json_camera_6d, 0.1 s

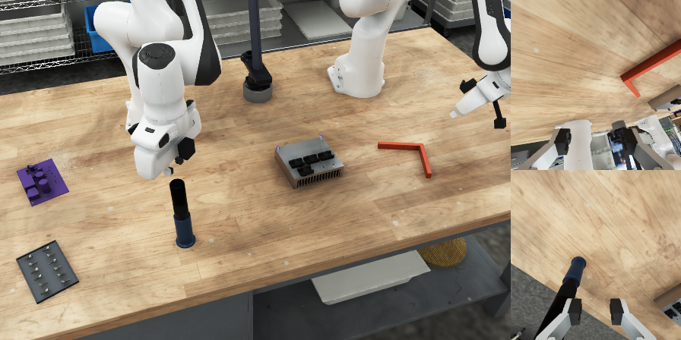R -186 -13 1088, 0 74 68, 45 -60 66, 31. L 589 -172 1368, -51 48 71, -65 33 -69, 56. Camera 917, 0 -74 -68
{"right": {"position": [-0.186, -0.013, 1.088], "rotation": [-0.891, -0.308, 0.333, 0.454, -0.603, 0.656], "gripper": 0.031}, "left": {"position": [0.589, -0.172, 1.368], "rotation": [0.566, 0.811, -0.146, -0.650, 0.330, -0.685], "gripper": 0.056}}

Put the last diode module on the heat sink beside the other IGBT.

{"right": {"position": [-0.186, -0.013, 1.088], "rotation": [-0.891, -0.308, 0.333, 0.453, -0.603, 0.656], "gripper": 0.031}, "left": {"position": [0.629, -0.190, 1.397], "rotation": [0.624, 0.761, -0.177, -0.647, 0.377, -0.662], "gripper": 0.056}}
